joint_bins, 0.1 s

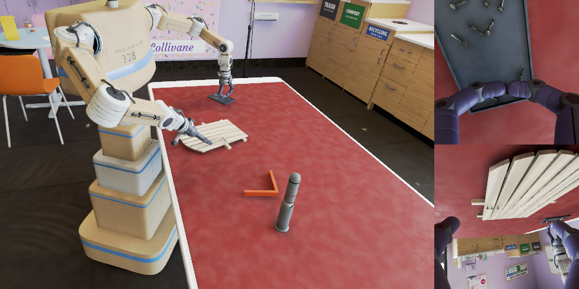R joints 71 40 -107 105 -15 -8 -9, 392 -57 107, 24 72 -65, -87 45 18, 110, tips 0 -64 146, 0 63 147. L joints 64 62 -88 71 -62 -13 -29, 377 544 22, 8 13 -99, 58 80 15, 1, tips 0 9 130, 0 -9 131. Torso joints 531. Base. Camera 693 -1058 758, -18 81 -56, 97 25 6

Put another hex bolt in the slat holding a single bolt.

128 128 128 128 128 128 128 222 128 128 128 128 128 128 128 128 129 128 127 129 132 0 128 128 128 128 128 128 128 128 128 128
